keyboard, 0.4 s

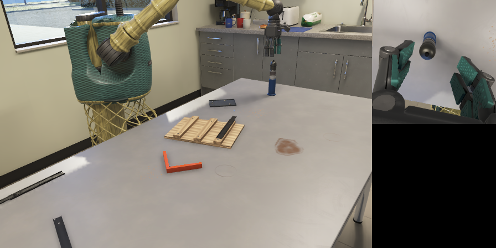R 464 364 1664, 2 100 -3, -67 -1 -74, 70. Base. Camera 1374, -3 42 91, 100 6 0

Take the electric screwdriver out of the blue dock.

> d7 f3 w10 i1 j1
